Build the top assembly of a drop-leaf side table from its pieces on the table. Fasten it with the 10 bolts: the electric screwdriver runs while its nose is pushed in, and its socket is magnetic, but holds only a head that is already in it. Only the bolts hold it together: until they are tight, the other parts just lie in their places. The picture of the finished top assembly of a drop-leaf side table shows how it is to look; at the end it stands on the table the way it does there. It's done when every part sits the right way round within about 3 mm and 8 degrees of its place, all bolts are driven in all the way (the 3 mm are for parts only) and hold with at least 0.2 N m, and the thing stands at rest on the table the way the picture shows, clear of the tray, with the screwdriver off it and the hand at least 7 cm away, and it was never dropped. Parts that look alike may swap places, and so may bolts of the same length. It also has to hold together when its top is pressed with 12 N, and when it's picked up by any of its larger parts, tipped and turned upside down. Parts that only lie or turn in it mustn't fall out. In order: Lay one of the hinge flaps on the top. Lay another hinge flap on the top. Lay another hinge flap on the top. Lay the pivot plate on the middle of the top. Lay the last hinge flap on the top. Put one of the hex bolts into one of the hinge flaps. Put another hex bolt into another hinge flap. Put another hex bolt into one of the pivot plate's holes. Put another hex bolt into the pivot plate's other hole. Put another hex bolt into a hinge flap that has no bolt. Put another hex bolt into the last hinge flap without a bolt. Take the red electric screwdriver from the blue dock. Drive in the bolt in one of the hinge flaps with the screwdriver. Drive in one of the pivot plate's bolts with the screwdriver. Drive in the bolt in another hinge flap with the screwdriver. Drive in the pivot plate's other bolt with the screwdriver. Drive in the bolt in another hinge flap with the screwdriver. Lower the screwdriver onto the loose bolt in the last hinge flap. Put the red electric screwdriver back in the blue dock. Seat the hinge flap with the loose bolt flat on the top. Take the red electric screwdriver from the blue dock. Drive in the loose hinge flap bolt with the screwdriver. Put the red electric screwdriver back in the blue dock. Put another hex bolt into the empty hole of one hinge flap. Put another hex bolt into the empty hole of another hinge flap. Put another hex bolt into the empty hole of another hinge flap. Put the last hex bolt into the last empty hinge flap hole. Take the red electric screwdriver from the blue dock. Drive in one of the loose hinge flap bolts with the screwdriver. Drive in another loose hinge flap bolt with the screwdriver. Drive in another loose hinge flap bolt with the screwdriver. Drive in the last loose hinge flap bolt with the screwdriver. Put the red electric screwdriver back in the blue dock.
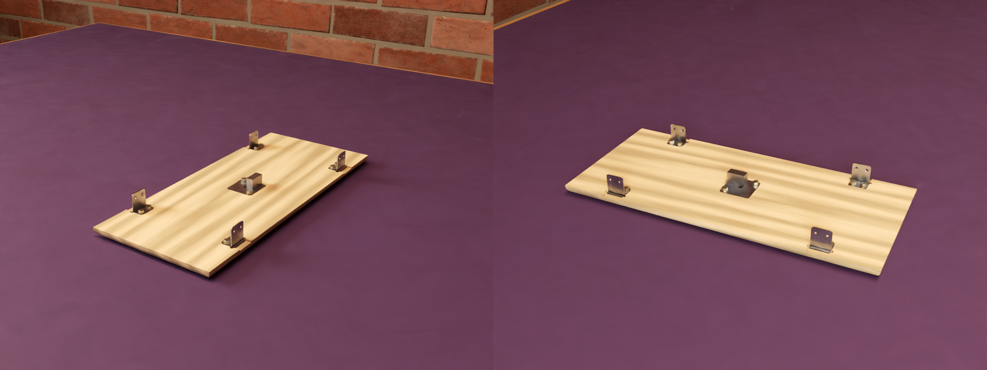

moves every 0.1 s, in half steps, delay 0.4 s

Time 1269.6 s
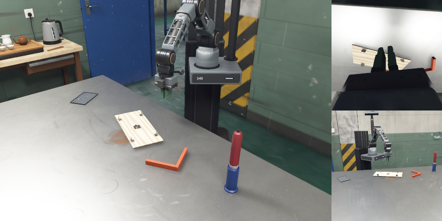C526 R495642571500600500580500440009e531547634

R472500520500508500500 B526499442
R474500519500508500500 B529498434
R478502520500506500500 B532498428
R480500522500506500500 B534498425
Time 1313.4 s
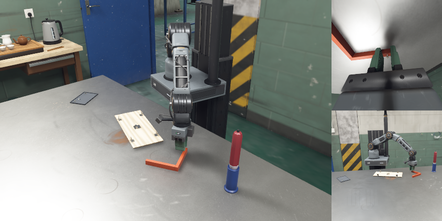C526 R513664498500600501531499595020e514566568

R498506499
R501506498
R501506498
R500500500
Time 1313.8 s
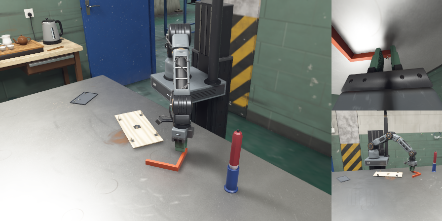C526 R513665498500600501531499595020e513567568

hold
hold
hold
hold
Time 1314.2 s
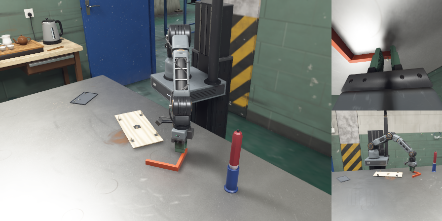C526 R513666498500600501531499595020e513567567

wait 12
R502498501
R502496501
R502492501
R499490502
R499492502
R499494502
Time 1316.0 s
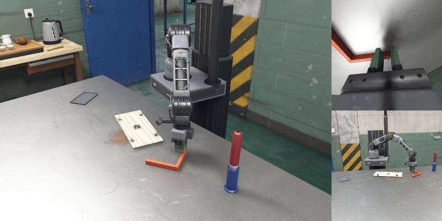C526 R513666498500600501531499595020e514567568

hold
hold
R500500500500500500496
hold
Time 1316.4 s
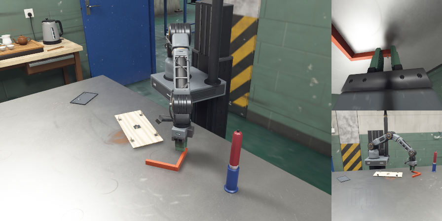C526 R513664498500600501531499595020e514566568

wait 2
R500500500500500500496
hold
R500500500500500500497
hold
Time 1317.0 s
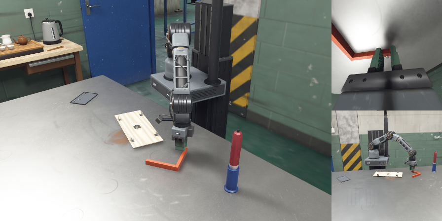C526 R513664498500600501531499595016e514566568

R499500502500500500497
hold
R500500500
hold
